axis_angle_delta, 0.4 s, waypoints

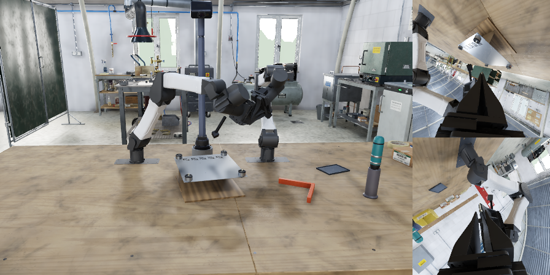R 219 171 220, -65 71 -27, -75 -54 38, 17. L 198 191 213, 41 -70 -59, 73 64 -24, 1. Camera 1451 -45 502, -96 4 -27, 4 100 0

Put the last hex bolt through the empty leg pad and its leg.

right position: -0.1 0.1 -0.1; rotation: 0.55 -0.03 0.83 0.4; gripper: 1.5
left gripper: 0.0
